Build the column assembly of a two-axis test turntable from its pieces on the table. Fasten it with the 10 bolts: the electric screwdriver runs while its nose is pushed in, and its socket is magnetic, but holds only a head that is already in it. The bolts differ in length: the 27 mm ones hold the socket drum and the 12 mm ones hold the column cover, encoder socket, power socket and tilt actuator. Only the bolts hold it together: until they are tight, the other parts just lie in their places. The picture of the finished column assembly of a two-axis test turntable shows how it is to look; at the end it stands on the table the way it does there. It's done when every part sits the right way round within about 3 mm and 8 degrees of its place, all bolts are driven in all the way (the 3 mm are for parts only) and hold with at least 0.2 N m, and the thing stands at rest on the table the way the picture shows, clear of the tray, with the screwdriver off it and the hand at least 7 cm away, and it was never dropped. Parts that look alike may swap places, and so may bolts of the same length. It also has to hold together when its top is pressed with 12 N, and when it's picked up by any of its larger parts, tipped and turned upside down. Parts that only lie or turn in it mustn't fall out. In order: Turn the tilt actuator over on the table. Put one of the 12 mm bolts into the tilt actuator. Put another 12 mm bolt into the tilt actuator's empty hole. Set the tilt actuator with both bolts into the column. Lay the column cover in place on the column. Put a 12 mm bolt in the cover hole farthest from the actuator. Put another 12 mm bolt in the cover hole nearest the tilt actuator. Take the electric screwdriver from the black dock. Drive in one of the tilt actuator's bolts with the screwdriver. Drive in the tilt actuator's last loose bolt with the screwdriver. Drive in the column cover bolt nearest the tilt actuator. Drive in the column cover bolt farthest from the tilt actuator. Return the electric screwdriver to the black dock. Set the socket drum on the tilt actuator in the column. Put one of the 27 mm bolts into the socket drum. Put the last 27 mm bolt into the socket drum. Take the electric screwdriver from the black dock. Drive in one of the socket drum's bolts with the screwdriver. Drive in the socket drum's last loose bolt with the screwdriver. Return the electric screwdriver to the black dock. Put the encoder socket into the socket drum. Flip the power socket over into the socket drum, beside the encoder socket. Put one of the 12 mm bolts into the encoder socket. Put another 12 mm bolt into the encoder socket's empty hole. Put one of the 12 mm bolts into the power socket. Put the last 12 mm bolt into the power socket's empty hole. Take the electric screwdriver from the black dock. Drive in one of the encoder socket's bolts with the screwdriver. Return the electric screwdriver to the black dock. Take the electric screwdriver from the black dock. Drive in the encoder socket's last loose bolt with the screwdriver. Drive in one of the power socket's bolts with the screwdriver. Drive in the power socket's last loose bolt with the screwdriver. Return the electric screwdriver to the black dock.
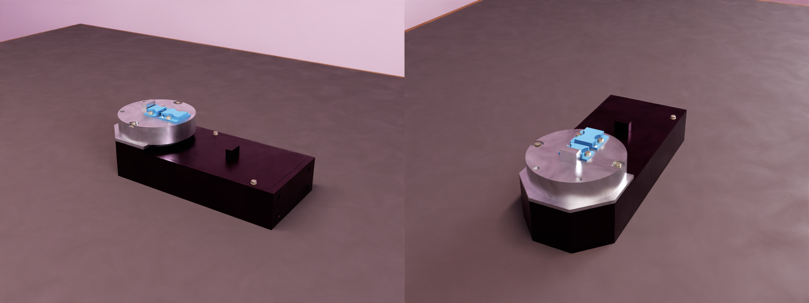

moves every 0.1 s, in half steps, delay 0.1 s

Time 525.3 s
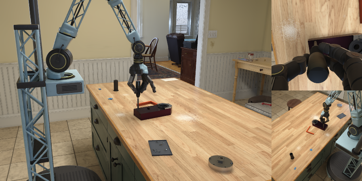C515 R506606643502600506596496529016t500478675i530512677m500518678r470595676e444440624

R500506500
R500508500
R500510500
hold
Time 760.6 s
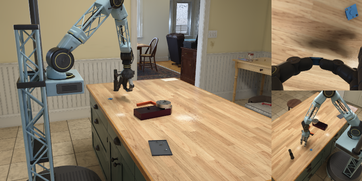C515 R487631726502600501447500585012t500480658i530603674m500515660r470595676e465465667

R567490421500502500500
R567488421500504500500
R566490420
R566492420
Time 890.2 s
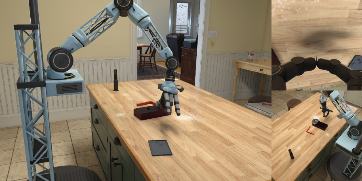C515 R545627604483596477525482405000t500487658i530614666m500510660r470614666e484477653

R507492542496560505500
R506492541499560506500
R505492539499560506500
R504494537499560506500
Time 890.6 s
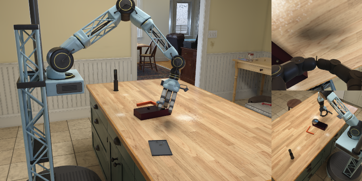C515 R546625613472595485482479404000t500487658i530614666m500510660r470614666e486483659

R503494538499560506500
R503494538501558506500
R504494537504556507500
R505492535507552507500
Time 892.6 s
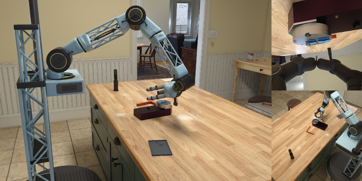C515 R549618650470549582405485474000t500487658i530614666m500510660r470614666e502496629

R499508510512508500500
R500506504507504500500
hold
hold
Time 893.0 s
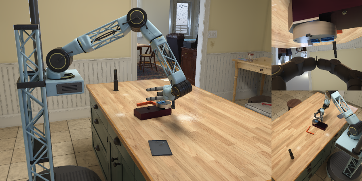C515 R549619653475541588403487478000t500487658i530614666m500510660r470614666e504499625

R500500500500502500500
hold
hold
hold
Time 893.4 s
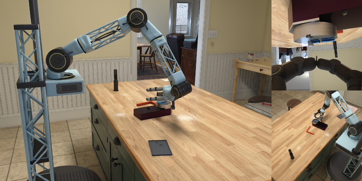C515 R549619653476541588403487479000t500487658i530614666m500510660r470614666e504499625

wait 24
R497504499
R500510500
R500514500
R501516502
R501520502
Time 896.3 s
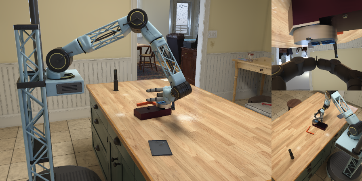C515 R549621652475541588403487479000t500487658i530614666m500510660r470614666e505500625

R501522502
R501520502
R501516502
R500512500
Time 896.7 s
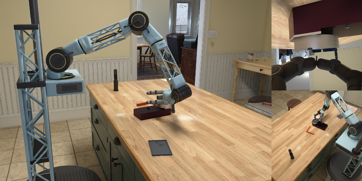C515 R549625653475541588403487479000t500487658i530614666m500510660r470614666e506504625

R500510500
hold
R498504501
hold
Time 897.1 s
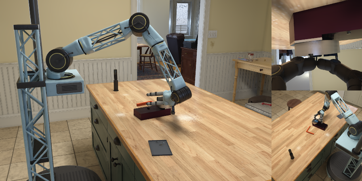C515 R550627653475541588403487479000t500487658i530614666m500510660r470614666e507505624

R498502501
R501502502
hold
hold
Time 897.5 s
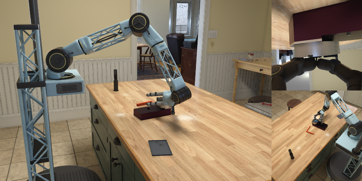C515 R549628653476541588403487479000t500488658i530614666m500509660r470614666e507506624

hold
R500500500
hold
hold
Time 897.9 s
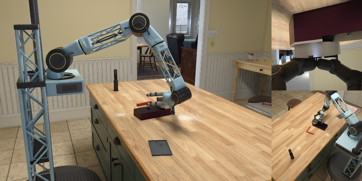C515 R550628653476541588403487479000t500488658i530614666m500509660r470614666e507506624

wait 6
R500502500
hold
hold
hold
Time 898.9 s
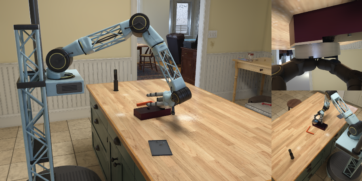C515 R550628653476541588403487479000t500488658i530614666m500510660r470614666e507506624

hold
hold
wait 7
R499500498
hold
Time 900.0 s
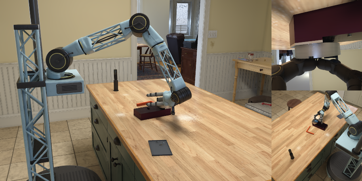C515 R550628653476541588403487479000t500488658i530614666m500510660r470614666e507506624

hold
hold
R499500498
hold
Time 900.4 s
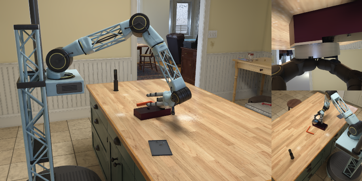C515 R549628653476541588403487479000t500488658i530614666m500509660r470614666e507506624

R501500497
hold
R499500498
hold
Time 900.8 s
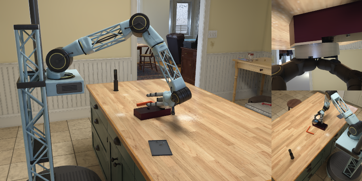C515 R550628652476541588403487479000t500488658i530614666m500509660r470614666e507506624

hold
hold
hold
hold
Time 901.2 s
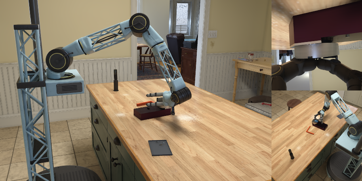C515 R549628652476541588403487479000t500488658i530614666m500510660r470614666e507506624

hold
Ri500504497
Ri500501499m500499500
Rt500499500i500501500m500501500
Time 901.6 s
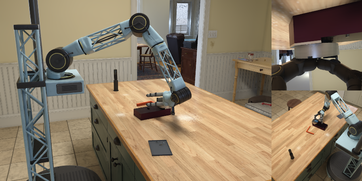C515 R549628652476541588403487479000t500488658i530614666m500509660r470614666e507506624

Ri500499501
Rt500498500m500502500
Rt500498500m500502500
Rt500497500m500503500
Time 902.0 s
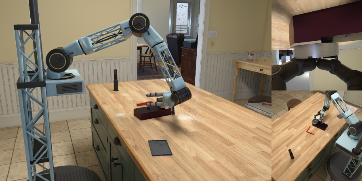C515 R549628652476541588403487479000t500487658i530615665m500510660r470614666e507506624

Ri500504497m500503500r500504497
Ri500505496r500506496
Ri500507495r500507494
Ri500506495r500506495
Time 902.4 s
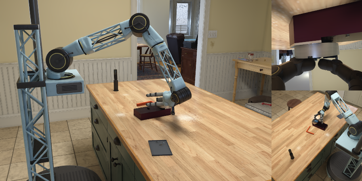C515 R549628652476541588403487479005t500485658i530617664m500513660r470617664e507506624

R500496500i500505496r500505496
R500490500r500503497e498494508
R500482500i500502498r500504496
R498478501i500502498r500503497
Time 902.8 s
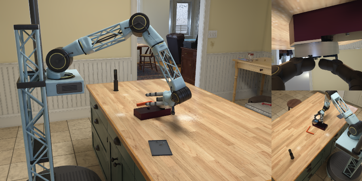C515 R549627652476541588403487479005t500485658i530622659m500514660r470622660e507505624

R499480498i500503497
R499484498
R500490500i500504496
hold
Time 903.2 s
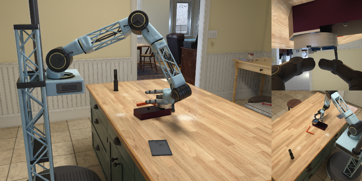C515 R549623652476541588403487479005t500485658i530622660m500514660r470624657e506502625

Ri500504496
hold
hold
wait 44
R499496498499500498500
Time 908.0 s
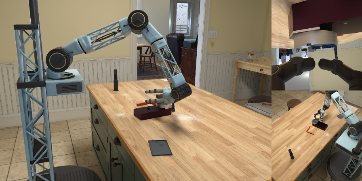C515 R549623652476541588403487479005t500485658i530622660m500514660r470624657e505502625

R501490497497498499500
R500486493493496500500
R500486488487492498500
R498490485480486498500
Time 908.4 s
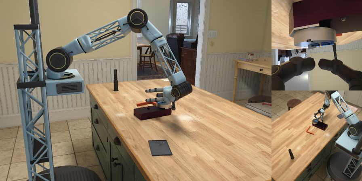C515 R549621651474544586403487478005t500485658i530622660m500514660r470624657e505500626

R498494482475482497500
R500498477470480497500m500499500
R498500473467478497500
R498504473467478497500
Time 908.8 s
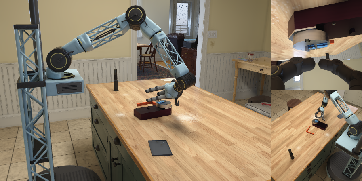C515 R549620646465559572407484468005t500485658i530622660m500513660r470624657e502496632

R496504474468478494500
R498504473467478492500
R496502474469478491500e477488559
R496502474468478489500
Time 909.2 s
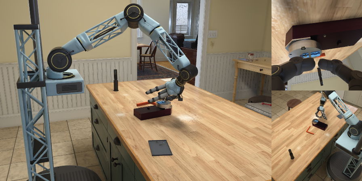C515 R548621640459575551411480458005t500485658i530622660m500513660r470624657e499493641

R496504474467476488500
R498504473468476487500
R498506473471474487500
R497504472475470487500
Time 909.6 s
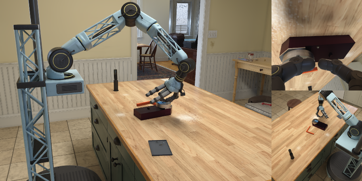C515 R547622634460587527417477449004t500485658i530622660m500513660r470624657e494490652

R494504471478464488500
R493506469485456491500
R493510466490448492500
R494510464496444493500
